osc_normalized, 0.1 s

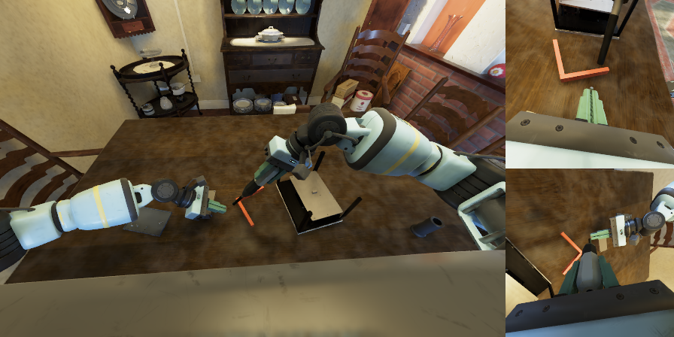R 427 -56 254, 1 56 -83, 1 83 56, 33. L 430 88 70, 0 -74 -68, -100 0 1, 2. Base. Camera 143 -5 632, 64 -4 -77, -6 -100 0

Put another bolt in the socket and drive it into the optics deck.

[0.002, 0.010, -0.010, 0.000, 0.000, 0.000, 0.60, 0.000, 0.000, 0.000, 0.000, 0.000, 0.000, 1.00, 0.000, 0.000, 0.000]
